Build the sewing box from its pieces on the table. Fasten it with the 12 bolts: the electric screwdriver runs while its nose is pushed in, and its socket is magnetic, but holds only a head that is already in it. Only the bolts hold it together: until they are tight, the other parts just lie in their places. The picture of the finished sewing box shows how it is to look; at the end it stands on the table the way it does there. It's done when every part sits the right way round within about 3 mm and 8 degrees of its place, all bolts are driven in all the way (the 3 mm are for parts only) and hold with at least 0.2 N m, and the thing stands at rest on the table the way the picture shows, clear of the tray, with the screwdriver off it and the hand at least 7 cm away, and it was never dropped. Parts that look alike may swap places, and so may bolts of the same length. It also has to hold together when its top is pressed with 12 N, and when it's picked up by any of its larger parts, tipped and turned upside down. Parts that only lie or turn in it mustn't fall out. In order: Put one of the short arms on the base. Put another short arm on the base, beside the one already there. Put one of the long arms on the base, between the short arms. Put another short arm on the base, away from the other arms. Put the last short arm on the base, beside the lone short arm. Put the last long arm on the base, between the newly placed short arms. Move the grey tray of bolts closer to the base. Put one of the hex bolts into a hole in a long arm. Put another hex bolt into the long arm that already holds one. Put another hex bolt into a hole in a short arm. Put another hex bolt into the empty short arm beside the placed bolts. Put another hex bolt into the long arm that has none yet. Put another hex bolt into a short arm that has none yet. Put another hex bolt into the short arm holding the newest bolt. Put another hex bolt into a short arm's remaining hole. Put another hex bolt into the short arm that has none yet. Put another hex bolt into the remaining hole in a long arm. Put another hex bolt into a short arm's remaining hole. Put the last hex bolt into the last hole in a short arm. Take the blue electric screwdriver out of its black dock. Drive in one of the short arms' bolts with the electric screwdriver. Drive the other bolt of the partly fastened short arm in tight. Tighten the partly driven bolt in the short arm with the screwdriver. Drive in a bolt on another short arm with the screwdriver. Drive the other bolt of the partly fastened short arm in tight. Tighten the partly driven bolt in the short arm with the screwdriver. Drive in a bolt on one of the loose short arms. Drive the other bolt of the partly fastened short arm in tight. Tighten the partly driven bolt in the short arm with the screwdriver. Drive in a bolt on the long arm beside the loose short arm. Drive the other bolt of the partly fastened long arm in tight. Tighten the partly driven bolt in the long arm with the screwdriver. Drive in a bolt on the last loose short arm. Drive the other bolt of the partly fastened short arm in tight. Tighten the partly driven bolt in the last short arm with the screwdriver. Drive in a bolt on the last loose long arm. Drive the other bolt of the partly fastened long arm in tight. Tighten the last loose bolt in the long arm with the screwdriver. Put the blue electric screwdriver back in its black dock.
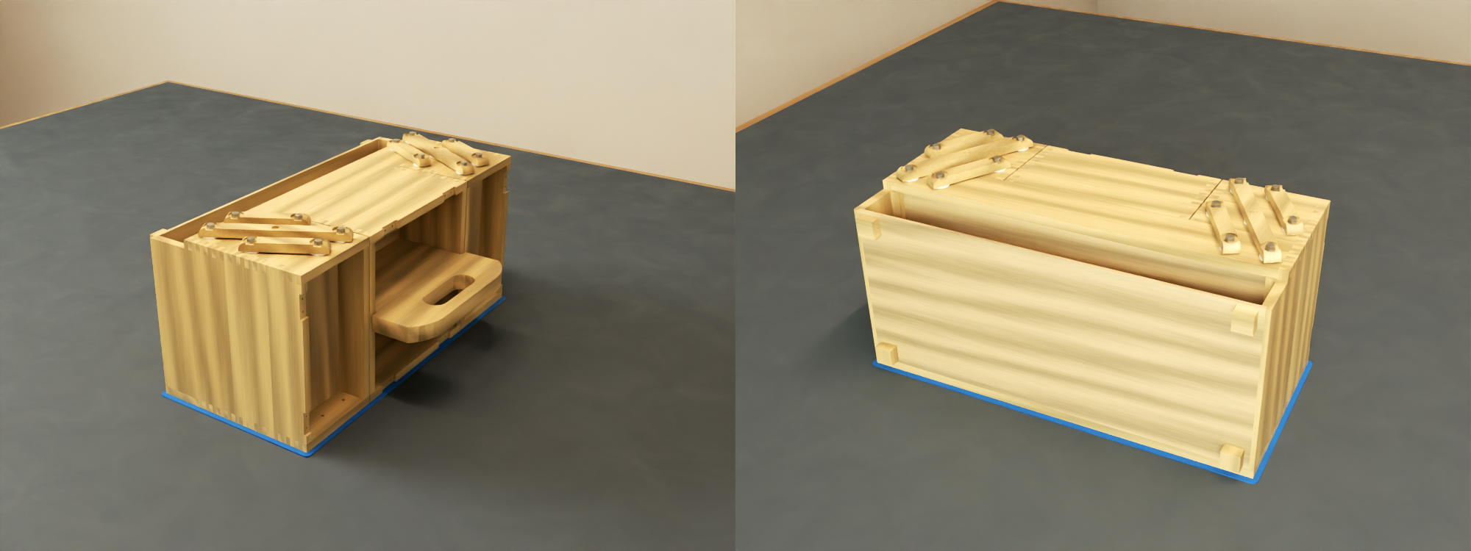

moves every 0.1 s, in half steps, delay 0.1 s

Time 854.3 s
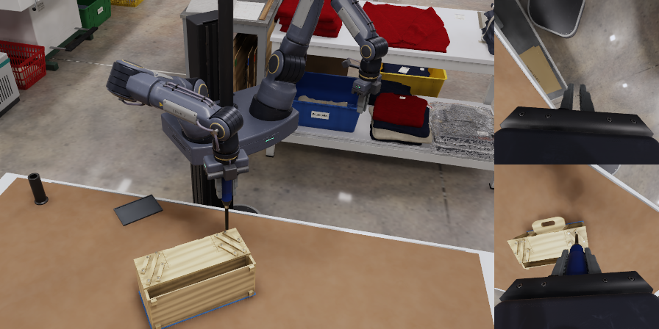C539 R488721492500600500594500533030e421655532 L602722607499600500567501574011e563622661

R508500510494500509500
R516500515491500517500
R521500520490500521500e543496486
R521502518490500521500
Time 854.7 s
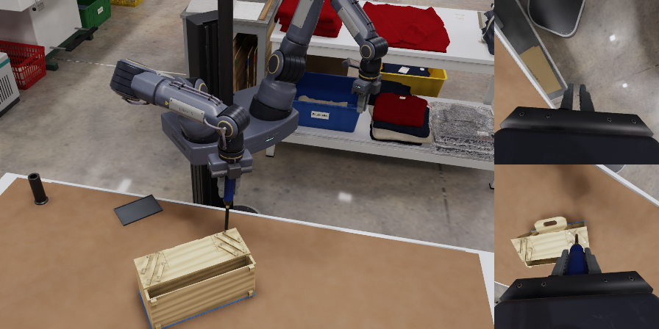C539 R490721494491599496594510533030e427653531 L602722607499600500567501574011e563622661

R516506515493500517500
R509508508
R501508504498500502500
R498506502
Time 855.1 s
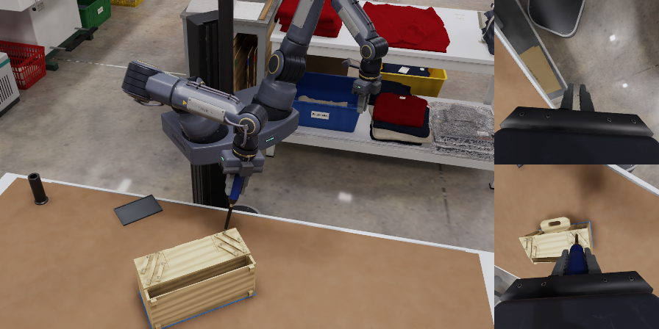C539 R493723496481598492593521532030e432653529 L603722607499600500567501574011e563622661

R498502502
hold
hold
hold
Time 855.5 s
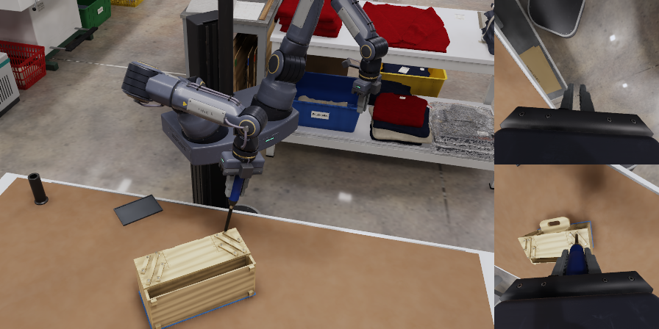C539 R493724496481598491593521532030e432653529 L602722607499600500567501574011e563622661

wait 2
R498500502
R498502502
R498504502
R498502502
hold
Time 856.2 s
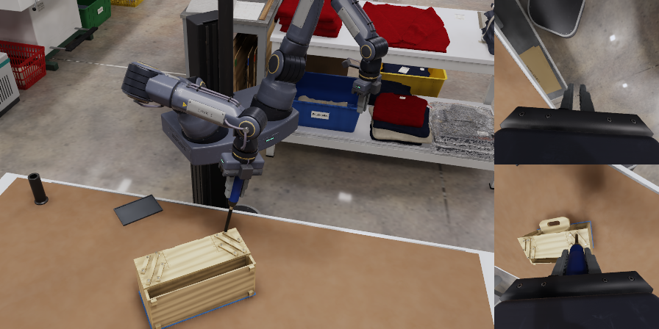C539 R493725496481598491593521532030e432654528 L602722607499600500567501574011e563622661

R498498502502500498500
R494498501503500494500
R488496498504500491500
R484496497506500487500
